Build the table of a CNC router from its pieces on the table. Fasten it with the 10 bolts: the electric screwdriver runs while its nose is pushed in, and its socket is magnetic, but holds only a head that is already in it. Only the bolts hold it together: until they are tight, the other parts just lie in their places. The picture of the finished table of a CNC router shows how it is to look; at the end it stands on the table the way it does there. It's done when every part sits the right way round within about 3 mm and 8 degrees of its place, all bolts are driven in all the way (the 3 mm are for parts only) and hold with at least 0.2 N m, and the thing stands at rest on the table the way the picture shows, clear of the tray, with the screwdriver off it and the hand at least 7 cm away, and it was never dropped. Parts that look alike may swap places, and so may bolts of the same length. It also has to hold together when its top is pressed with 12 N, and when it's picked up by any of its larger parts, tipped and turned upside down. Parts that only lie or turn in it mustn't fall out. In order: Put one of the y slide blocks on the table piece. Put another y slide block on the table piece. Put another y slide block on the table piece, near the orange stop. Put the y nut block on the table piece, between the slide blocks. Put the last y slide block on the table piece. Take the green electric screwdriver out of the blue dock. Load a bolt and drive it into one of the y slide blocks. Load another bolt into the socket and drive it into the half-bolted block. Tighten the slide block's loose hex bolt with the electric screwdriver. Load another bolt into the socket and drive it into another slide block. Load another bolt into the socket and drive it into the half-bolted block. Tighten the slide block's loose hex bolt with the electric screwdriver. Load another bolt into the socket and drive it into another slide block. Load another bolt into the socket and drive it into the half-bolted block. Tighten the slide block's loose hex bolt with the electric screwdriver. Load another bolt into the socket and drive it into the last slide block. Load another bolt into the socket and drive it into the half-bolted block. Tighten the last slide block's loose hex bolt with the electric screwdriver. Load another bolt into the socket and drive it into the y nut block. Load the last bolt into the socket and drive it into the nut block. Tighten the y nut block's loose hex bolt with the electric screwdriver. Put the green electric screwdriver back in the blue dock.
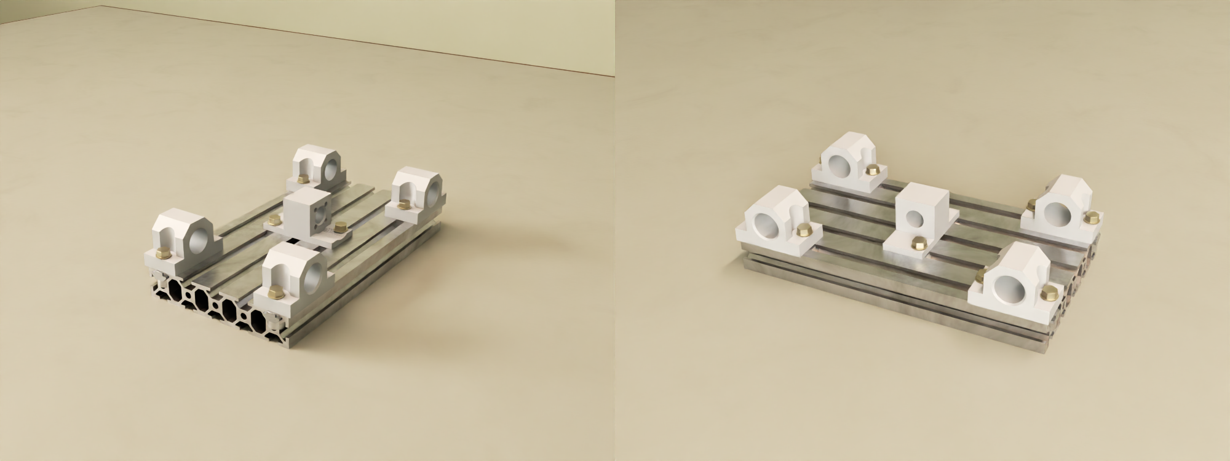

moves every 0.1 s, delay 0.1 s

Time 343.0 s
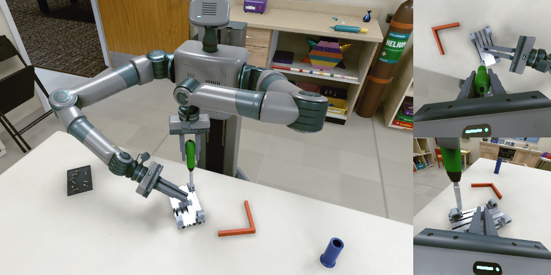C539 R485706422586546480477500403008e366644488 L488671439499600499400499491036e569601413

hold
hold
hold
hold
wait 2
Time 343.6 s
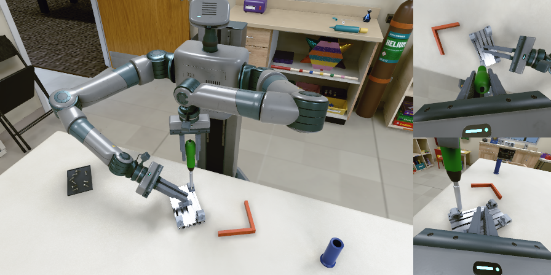C539 R485706422586546479477500403008e366644488 L488671439499600499400499491036e569601413

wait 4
R501503501
hold
hold
hold
R500503502501500501500
hold
hold
Re501506500
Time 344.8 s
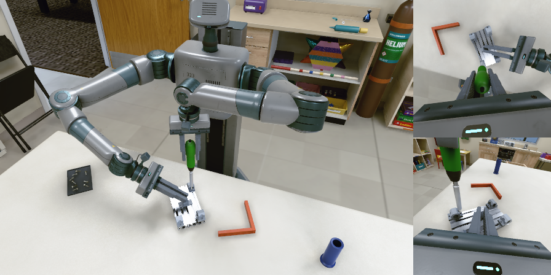C539 R485706422586546480477501403008e366644488 L488671439499600499400499491036e569601413

hold
hold
hold
hold
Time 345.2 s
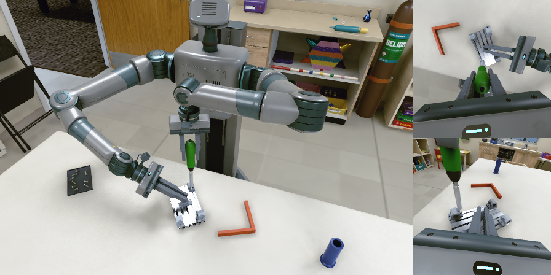C539 R485706422586546480477501403008e366646489 L488671439499600499400499491036e569601413

hold
hold
hold
hold
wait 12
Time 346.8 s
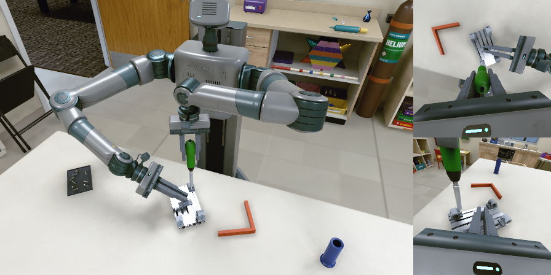C539 R485706422586546480477501403008e366646489 L488671439499600499400499491036e569601413

hold
hold
hold
hold
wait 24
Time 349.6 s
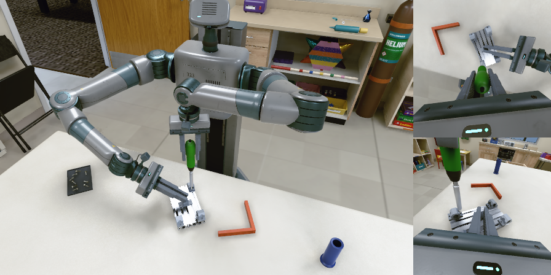C539 R485706422586546480477501403008e366646489 L488671439499600499400499491036e569601413

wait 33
L501498500
L501499500
L501500500
L501502500
L501504501
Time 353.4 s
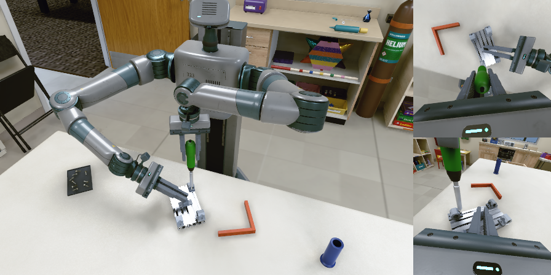C539 R485706422586546480477501403008e366646489 L488671439499600499400499491036e570602413

L501505501
L500506501
L500505501
hold
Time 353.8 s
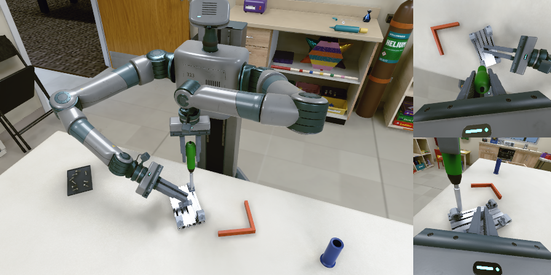C539 R485706422586546480477501403008e366646489 L488673439499600499400499491036e569603412

hold
L501499501
hold
hold
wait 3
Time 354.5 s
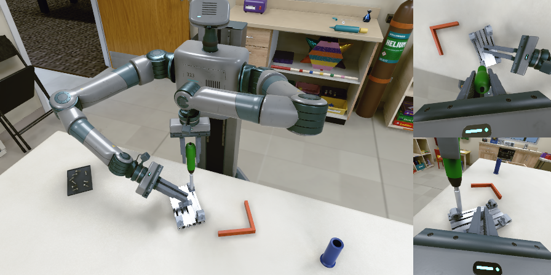C539 R485706422586546480477501403008e366646489 L488674439499600499400499491036e569603412

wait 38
L501499500
L501500500
R501504501 L501501500
L500502500
R501503501 L500503500
L500504500
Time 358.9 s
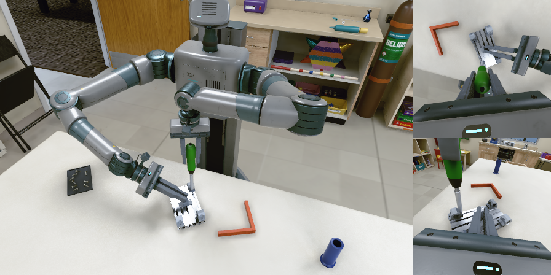C539 R485706422586546480477501403008e366646489 L488674438499600499400499491036e570604412

hold
L501504500
L501504500
hold
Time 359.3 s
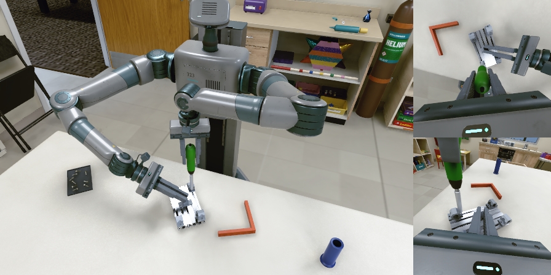C539 R485706422586546480477501403008e366646489 L488675438499600500400499491036e569604412

L501504500
R500504502
L501504500
R500503502 L501504500
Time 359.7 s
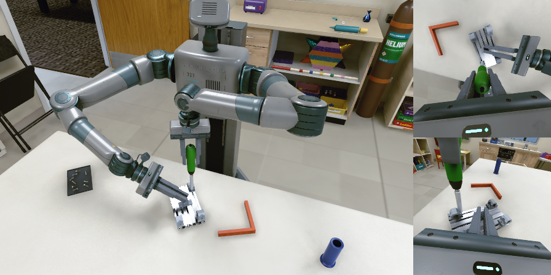C539 R485706422586546480477501403008e366646489 L488675438499600500400499491036e570605412

hold
hold
hold
hold
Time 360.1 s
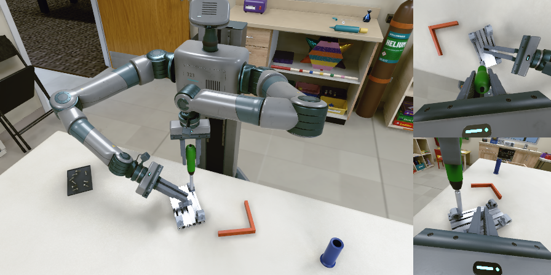C539 R485706422586546480477501403008e366646489 L488675438499600500400499491036e570605412

hold
hold
hold
hold
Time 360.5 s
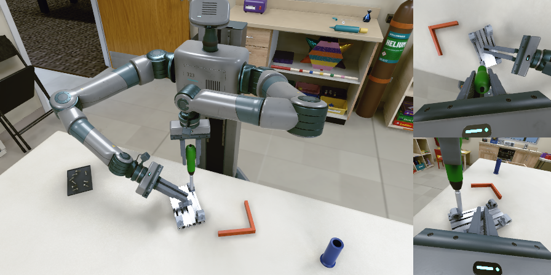C539 R485706422586546480477501403008e366646489 L488676438499600500400499491036e570605412

hold
hold
hold
hold
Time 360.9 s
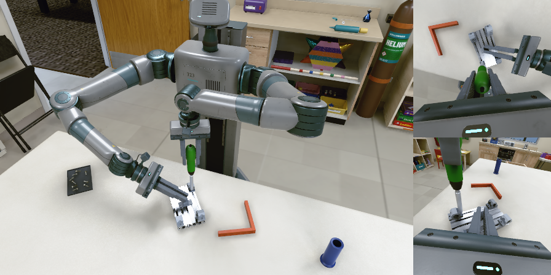C539 R485706422586546480477501403008e366646489 L488676438499600500400499491036e570605412

hold
L501500500
L501498500
hold
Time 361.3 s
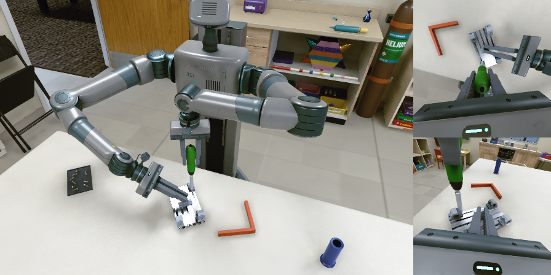C539 R485706422586546480477501403008e366646489 L488675438499600500400499491036e570605412

hold
hold
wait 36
L501499501
L501498501
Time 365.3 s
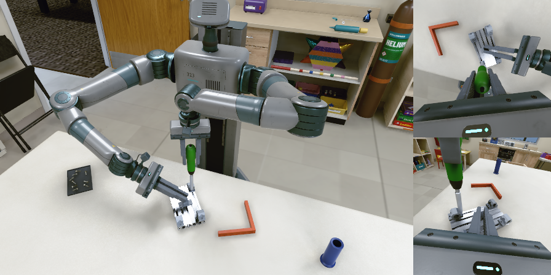C539 R485706422586546480477501403008e366646489 L488675438499600500400499491036e570605412

L501497500
L501496500
L500495500
L500498501
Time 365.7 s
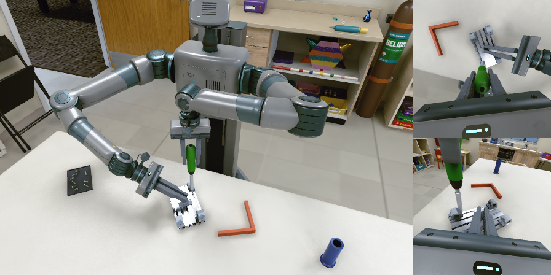C539 R485706422586546480477501403008e366646489 L488675438499600500400499491036e570605412

hold
L501500501
hold
hold
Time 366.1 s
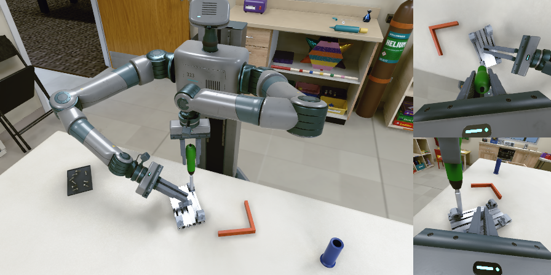C539 R485706422586546480477501403008e366646489 L488675438499600499400499491036e570605412

hold
hold
hold
hold
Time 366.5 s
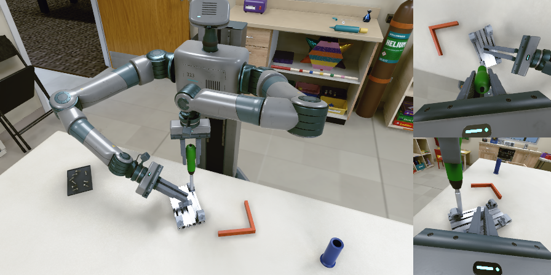C539 R485706422586546480477501403008e366646489 L488675438499600499400499491036e570605412

hold
hold
hold
hold
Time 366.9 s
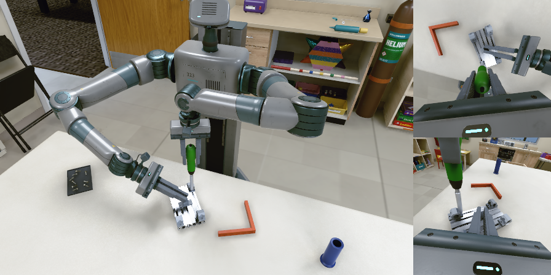C539 R485706422586546480477501403008e366646489 L488675438499600500400499491036e570605412

hold
hold
hold
hold
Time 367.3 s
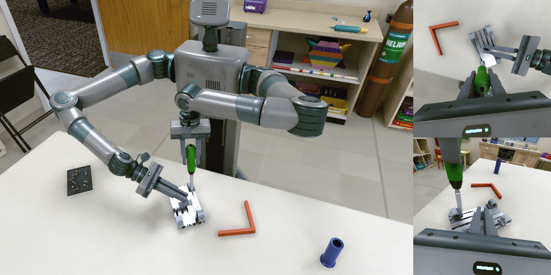C539 R485706422586546480477501403008e366646489 L488675438499600500400499491036e570605412

hold
hold
hold
hold
hold
